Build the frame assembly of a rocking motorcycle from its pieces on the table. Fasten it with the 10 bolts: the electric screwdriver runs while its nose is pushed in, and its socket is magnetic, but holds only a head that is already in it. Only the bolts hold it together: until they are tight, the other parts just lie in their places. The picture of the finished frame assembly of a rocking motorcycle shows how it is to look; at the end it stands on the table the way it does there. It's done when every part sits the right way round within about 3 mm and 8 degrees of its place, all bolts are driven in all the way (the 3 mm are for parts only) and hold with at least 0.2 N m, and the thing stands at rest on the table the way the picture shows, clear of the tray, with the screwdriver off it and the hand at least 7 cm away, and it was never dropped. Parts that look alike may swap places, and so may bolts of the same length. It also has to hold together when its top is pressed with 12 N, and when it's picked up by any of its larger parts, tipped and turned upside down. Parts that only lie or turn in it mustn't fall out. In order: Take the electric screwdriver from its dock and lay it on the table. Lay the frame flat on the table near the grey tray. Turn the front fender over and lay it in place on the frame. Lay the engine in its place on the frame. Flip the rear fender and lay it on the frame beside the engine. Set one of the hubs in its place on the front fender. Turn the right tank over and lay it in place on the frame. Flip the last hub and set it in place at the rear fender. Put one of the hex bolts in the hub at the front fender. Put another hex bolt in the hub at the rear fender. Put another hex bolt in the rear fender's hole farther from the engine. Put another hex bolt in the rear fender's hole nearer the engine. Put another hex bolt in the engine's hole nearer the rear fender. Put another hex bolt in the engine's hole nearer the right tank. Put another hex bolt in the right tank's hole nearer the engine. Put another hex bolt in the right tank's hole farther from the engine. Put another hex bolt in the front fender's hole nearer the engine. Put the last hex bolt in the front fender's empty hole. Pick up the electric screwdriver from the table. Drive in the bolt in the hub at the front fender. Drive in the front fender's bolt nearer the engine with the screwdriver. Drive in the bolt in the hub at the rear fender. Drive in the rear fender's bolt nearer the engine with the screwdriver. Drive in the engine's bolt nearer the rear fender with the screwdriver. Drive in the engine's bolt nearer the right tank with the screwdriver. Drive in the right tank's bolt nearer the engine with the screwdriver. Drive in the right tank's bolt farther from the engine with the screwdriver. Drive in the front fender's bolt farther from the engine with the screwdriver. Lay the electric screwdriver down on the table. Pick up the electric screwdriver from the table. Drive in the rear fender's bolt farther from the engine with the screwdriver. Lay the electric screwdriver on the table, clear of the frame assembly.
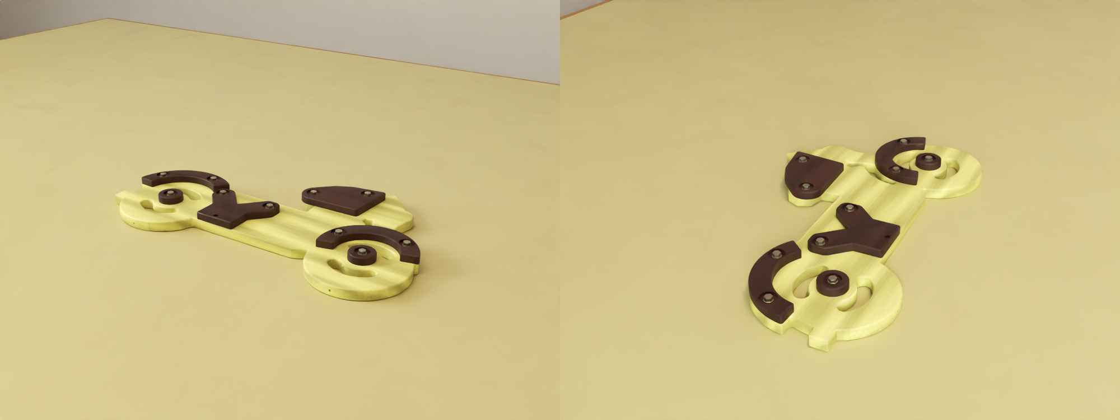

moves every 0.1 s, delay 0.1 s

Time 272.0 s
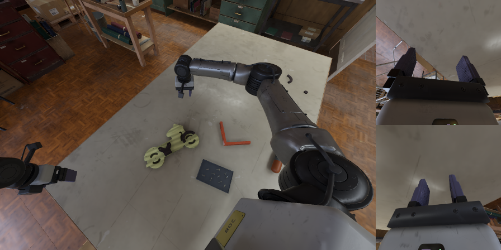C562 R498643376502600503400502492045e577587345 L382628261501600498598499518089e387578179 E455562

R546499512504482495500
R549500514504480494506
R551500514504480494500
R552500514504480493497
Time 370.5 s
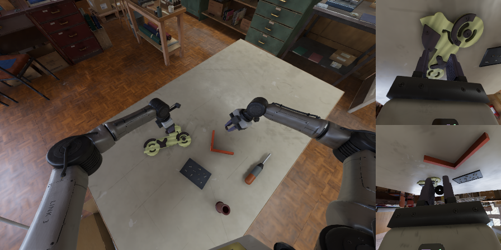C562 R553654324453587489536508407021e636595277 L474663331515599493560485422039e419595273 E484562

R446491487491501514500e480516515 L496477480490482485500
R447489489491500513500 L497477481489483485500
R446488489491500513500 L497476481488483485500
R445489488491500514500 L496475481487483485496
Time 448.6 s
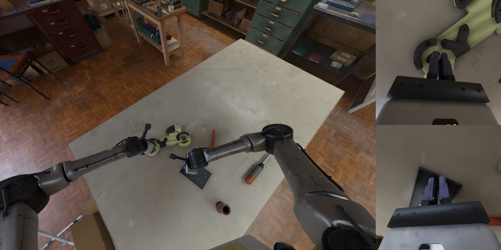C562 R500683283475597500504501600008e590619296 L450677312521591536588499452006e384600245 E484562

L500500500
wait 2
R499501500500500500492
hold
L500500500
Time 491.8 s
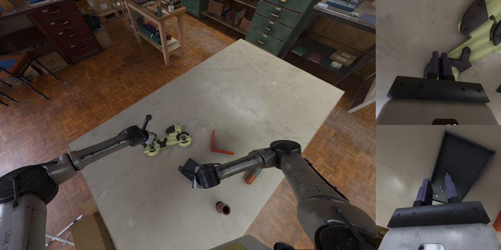C562 R510680267475597502513501599030e600629283 L449675324520591536588499453006e390599252 E484562

L499503500
R500500500500499500500 L500502500
R500502500500496500500 L500502500
R501503500500492500500 L500502501
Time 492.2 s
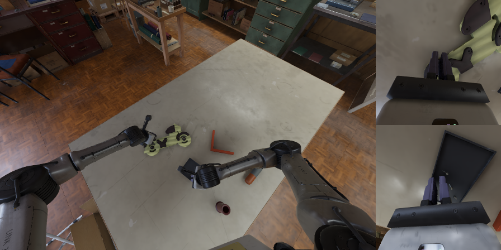C562 R510680267475597502513501599008e600629283 L449676325520591536588499453006e390600252 E484562

R501504500500488500500 L499503500
R500505499500488500500e496491510
R499506499500493500500
R499506500500497500500e496495507
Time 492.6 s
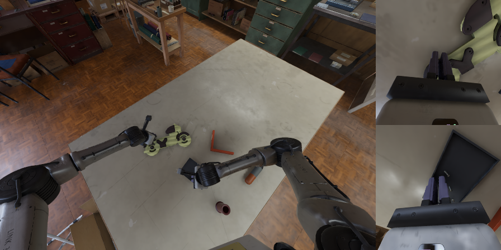C562 R510682266475597498497501600008e600626286 L449677325520591536588499453006e390600252 E484562

hold
hold
hold
hold
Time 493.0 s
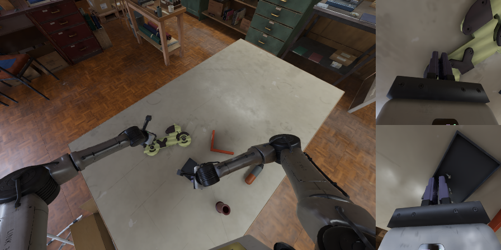C562 R510683266475597498495501600008e599625288 L449677325520591536588499453006e390600252 E484562

hold
R500502500500500500492
L500501500
R501502500 L500501501
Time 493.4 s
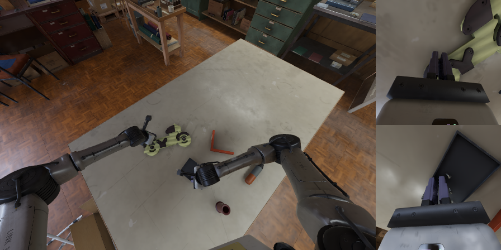C562 R510683266475597498495501600007e599625288 L449677325520591536588499453006e390600252 E484562

L500502501
hold
L501502499
hold
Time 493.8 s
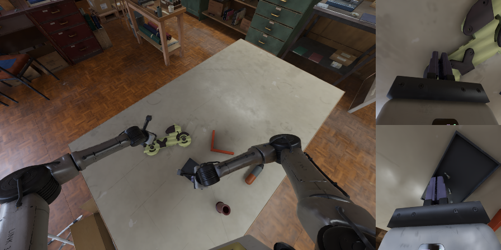C562 R510683267475597498495501600002e599625288 L449677325520591536588499453006e390601252 E484562

hold
hold
hold
hold
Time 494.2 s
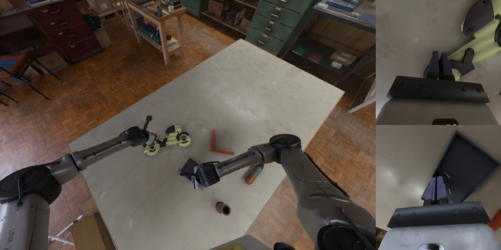C562 R510683267475597498495501600002e599625288 L449678325520591536588499453006e391601252 E484562

hold
hold
hold
hold
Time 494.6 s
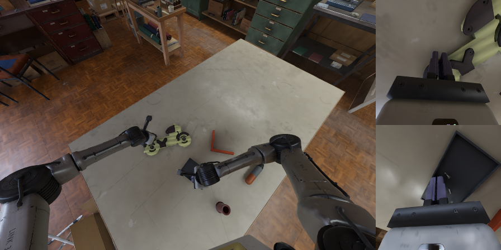C562 R510683267475597498495501600002e599625288 L449678325520591536588499453006e391601252 E484562

hold
hold
hold
hold
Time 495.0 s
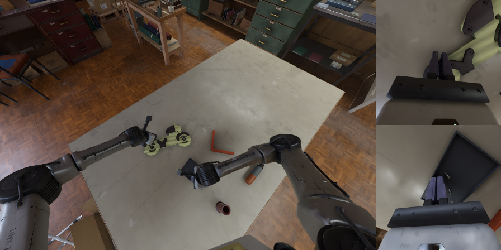C562 R510683267475597498495501600002e599625288 L449678325520591536588499453006e391601252 E484562

hold
hold
hold
hold
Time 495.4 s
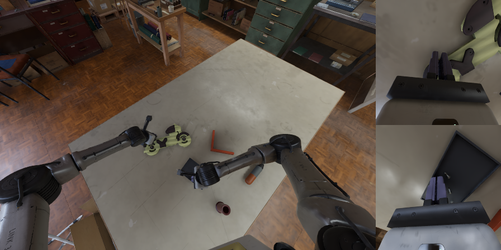C562 R510683267475597498495501600002e599625288 L449678325520591536588499453006e391601252 E484562

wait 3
L500501500500500500515
L500501500500500500507
hold
hold
L500500499
R501497499 L500496499
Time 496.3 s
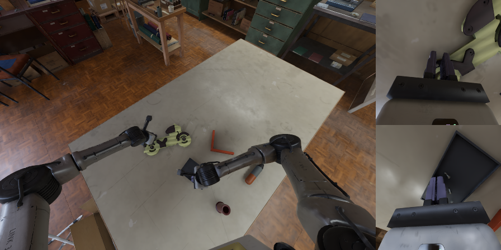C562 R510683267475597498495501600002e599625288 L449678325520591536588499453013e391601252 E484562

R500491499499501500500 L500490499
R498483503497505500500 L497480497e491486498
R495478508493511499500 L492471494502499499500
R491479514487519498500 L483469487505497499500
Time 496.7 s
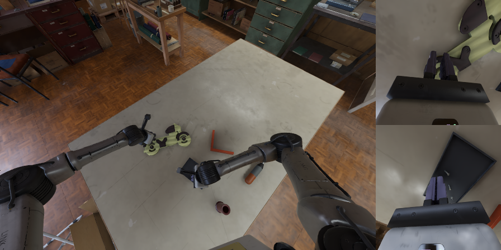C562 R510678267475597496500504600002e599623289 L448671324520591536588499453013e389598251 E484562

R489484518481525497500 L475473478507495498500
R488488521479528495500 L470475472507494497500
R487489522480529493500 L468474471508494497500
R487488523480529490500 L467474473509494497500
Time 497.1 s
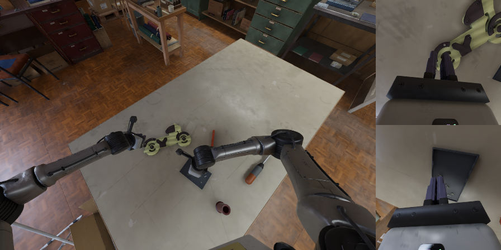C562 R506671275476595479537529588002e598621291 L438659314520586546591501459013e377593239 E484562

R488488523480529489500 L466476474508494496500e474487452
R489488523480528488500 L466477473508495496500
R489488522481528487500 L466477473508495497500
R488487522481528486500 L468478474508495497500
